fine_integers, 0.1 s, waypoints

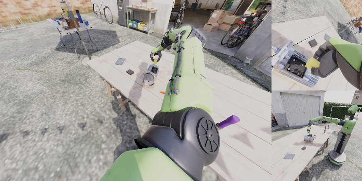R 443 -692 243, -6 -15 -99, 95 30 -10, 22, tips 15 29 124, 24 65 125, 6 66 125, -10 42 56. Base. Head -48 50. Camera 102 -58 669, 43 -48 -77, -74 -67 0
44256,-69207,24298,18160,24955,-2460,2214,1540,2852,12400,2388,6542,12516,623,6590,12545,-972,4228,5645,0,0,0,-8376,8710

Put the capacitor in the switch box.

44247,-69204,24244,18161,24953,-2465,733,1527,3482,12209,2317,6229,12424,601,6307,12437,-975,4231,5638,0,0,-1,-8221,8783
